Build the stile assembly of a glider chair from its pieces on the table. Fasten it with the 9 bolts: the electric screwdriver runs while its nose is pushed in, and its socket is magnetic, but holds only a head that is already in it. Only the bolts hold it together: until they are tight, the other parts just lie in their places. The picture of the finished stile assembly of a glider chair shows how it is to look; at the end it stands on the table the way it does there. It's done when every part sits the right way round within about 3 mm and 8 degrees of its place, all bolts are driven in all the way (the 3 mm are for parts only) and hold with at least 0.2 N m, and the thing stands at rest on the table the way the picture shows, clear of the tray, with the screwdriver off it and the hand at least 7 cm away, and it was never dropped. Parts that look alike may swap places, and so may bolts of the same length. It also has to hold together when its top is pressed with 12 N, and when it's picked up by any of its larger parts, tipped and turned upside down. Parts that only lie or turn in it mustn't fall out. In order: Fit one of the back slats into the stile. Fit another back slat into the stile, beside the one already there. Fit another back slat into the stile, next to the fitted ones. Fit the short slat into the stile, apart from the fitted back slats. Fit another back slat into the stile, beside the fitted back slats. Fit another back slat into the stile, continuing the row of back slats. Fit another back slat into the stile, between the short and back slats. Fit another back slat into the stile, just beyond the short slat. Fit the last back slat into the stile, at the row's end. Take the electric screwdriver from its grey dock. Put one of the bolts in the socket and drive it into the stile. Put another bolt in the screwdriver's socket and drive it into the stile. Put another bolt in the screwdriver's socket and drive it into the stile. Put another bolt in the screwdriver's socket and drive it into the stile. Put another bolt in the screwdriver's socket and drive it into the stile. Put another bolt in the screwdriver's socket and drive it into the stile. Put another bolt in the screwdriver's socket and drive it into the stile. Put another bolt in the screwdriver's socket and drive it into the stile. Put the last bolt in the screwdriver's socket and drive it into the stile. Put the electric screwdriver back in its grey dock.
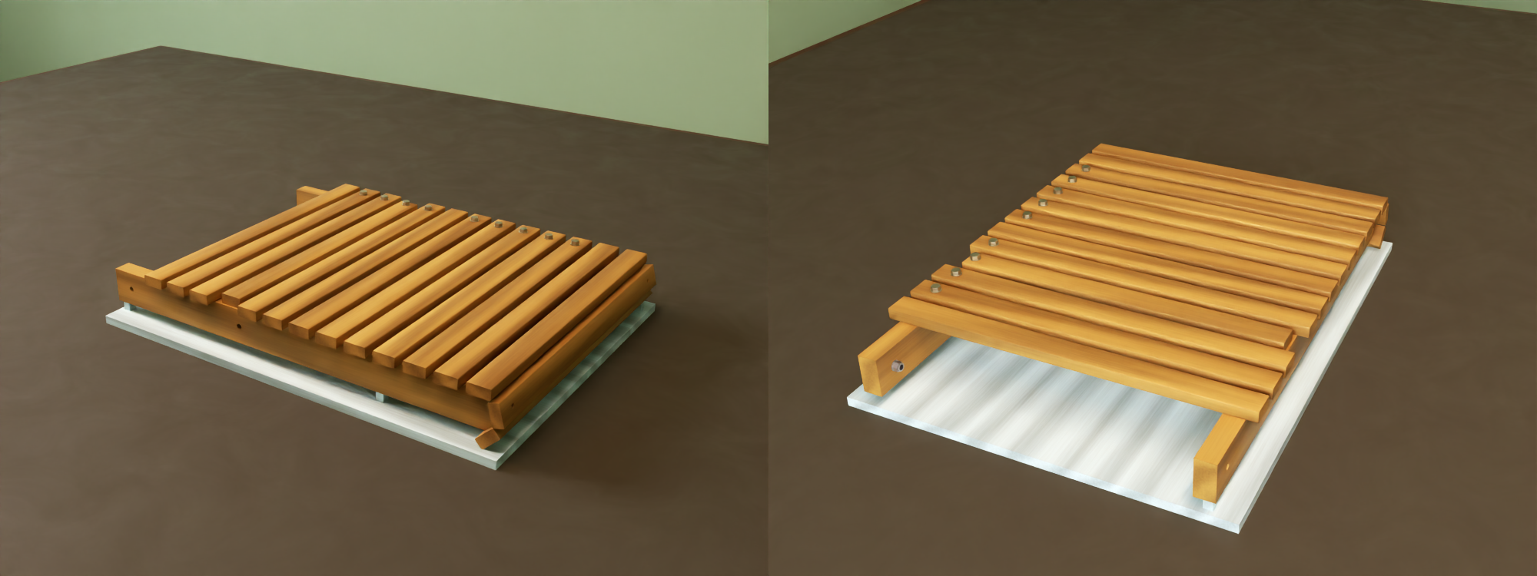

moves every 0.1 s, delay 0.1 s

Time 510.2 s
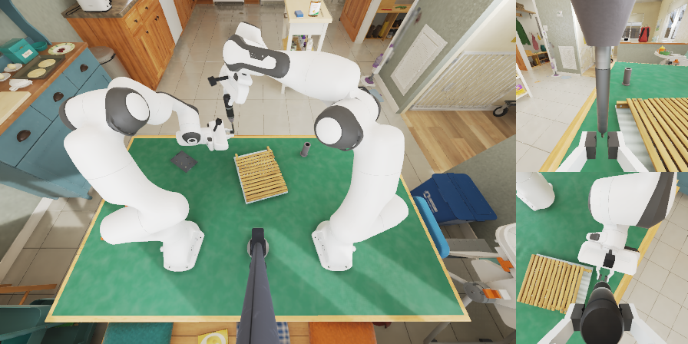C559 R465631424460589477451500587036e562583344 L465684424596514525526500403012e399579346 E500560

R500491500
R499487500
R499485500
R499485500500500501500
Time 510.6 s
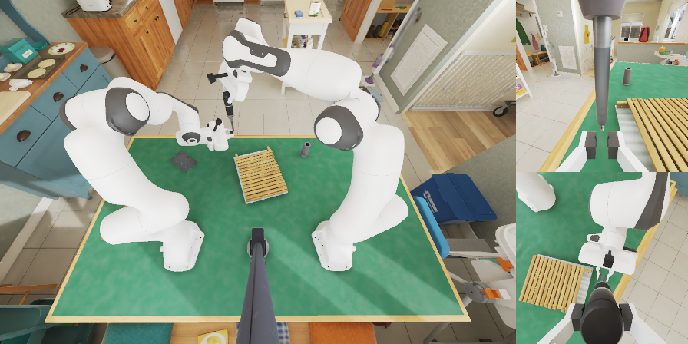C559 R464627424460589477451500587036e562583344 L465684424596514526526500403012e399579346 E500560

R500486500
R500490500
R500495500
hold
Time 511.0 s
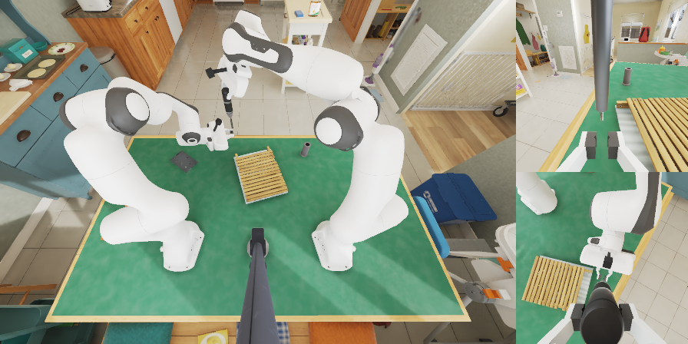C559 R464623424459588477451500587036e562583344 L465684424596514526526500403012e399579346 E500560

hold
hold
hold
hold
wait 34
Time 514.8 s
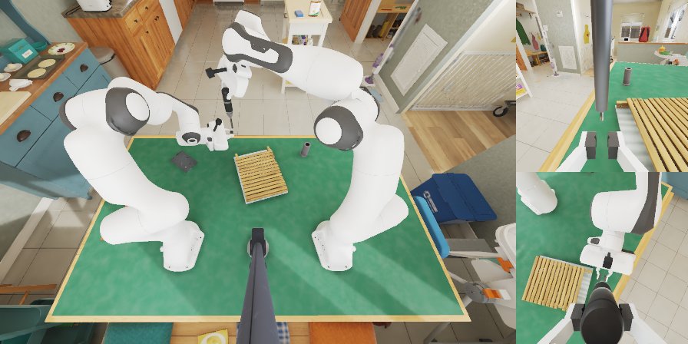C559 R464623424459588477451500587036e562583344 L465684424596514526526500403012e399579346 E500560

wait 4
R501498500 L498500500
R503498499 L495500499
R507499497 L490499497501500501500
R515502493 L486498495502501503500
R524507489 L483499494505502506503
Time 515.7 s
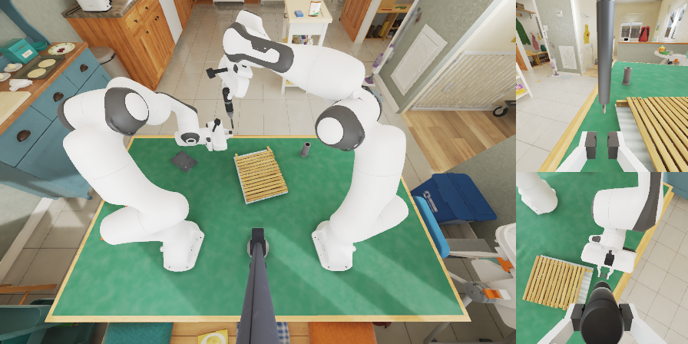C559 R466623423459588477451500587036e563582343 L463684424596514526526500403012e398579345 E500560

R533512485 L481500494509503511500
R539516481 L482501494512504515500
R544517479 L485501493515506518500
R545517479 L487503492516507520496
